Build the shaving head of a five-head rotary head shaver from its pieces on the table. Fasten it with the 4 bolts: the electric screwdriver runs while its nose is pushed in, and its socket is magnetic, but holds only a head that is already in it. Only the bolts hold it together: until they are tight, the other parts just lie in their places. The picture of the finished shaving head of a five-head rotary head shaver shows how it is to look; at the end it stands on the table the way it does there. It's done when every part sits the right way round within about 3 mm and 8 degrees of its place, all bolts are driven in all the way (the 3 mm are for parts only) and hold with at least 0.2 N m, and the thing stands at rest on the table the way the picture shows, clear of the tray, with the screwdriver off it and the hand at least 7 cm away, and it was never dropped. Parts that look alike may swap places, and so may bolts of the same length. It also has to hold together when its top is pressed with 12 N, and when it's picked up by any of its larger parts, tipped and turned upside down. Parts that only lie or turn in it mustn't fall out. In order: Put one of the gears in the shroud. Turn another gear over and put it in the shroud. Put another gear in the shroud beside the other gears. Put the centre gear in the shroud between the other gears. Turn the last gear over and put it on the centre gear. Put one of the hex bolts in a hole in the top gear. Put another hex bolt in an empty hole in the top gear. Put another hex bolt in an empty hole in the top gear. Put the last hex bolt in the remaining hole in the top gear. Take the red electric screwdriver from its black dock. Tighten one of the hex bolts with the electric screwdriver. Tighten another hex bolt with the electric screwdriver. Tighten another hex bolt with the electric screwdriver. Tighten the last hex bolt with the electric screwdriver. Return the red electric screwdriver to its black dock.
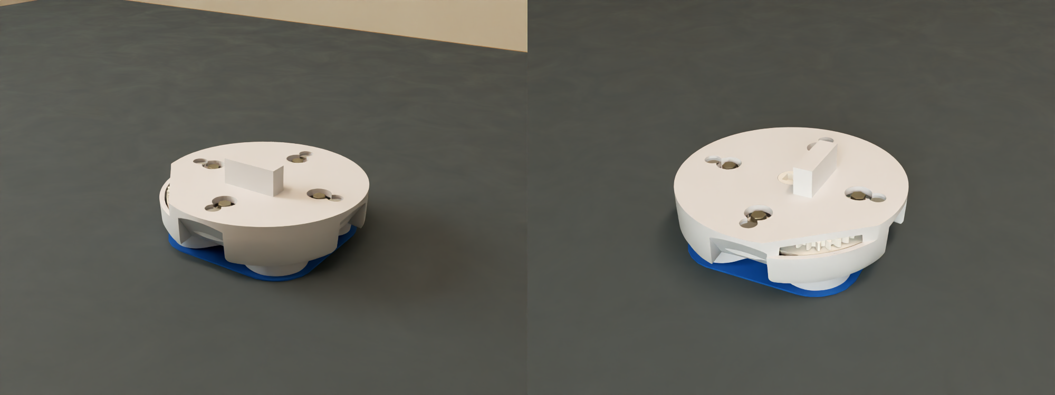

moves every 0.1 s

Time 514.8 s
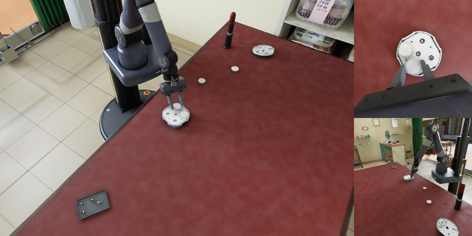C552 R500732449518592466411500454041e464604500

R498502499
hold
hold
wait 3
R500501500
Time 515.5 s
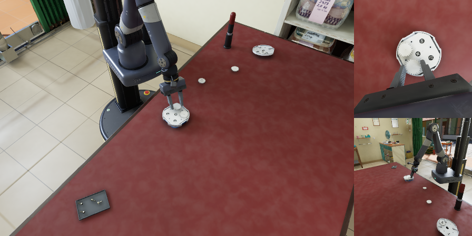C552 R500732448518592466411500454041e464604500

R500501499
hold
R500501500
R500501501
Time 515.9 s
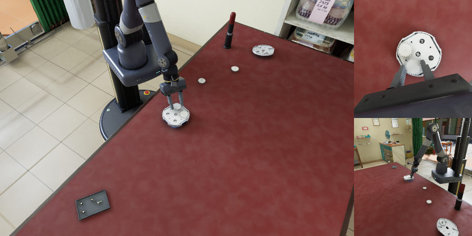C552 R500732448517592466411500454041e464604500

R499501502
R498502501
R497502500
R497501499
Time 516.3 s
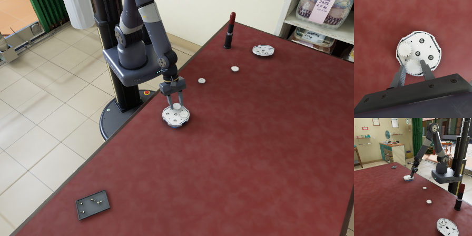C552 R499732449518592466411500454041e464604500

R498501498
R500500498
R501500498
R502500499
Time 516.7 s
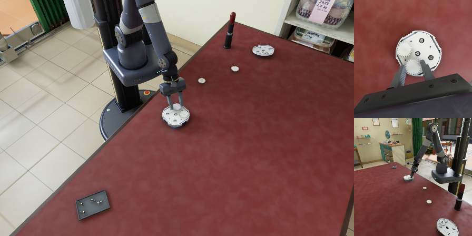C552 R500733449517593467411500454041e465604499

R502500500
R501501501
R500501502
R499500500
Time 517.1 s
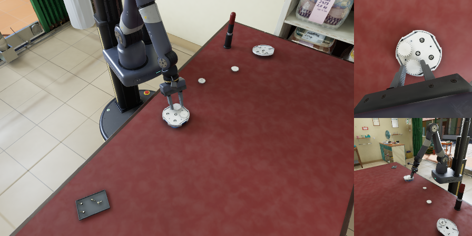C552 R500733449517592466411500454041e465604499

R499501499
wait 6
R500500499
R500501499
R499502499
